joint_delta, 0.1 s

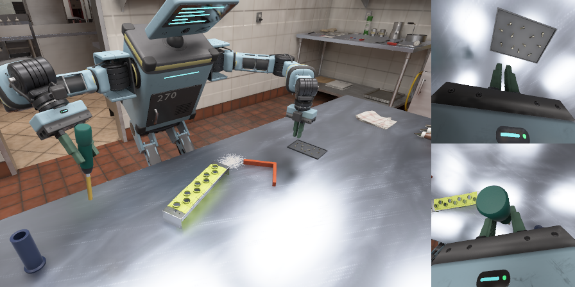R joints 122 80 -70 95 97 -77 -11, 551 -480 278, 52 22 -82, 44 -90 4, 29. L joints 117 51 -89 89 88 -88 -40, 563 326 87, -1 0 -100, 98 20 -1, 8. Torso joints 352. Base. Camera 1145 -542 601, -70 52 -49, 60 80 0

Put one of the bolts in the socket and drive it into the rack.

R494447504497539476445471 L479472496434486525439501 T502 B500500500
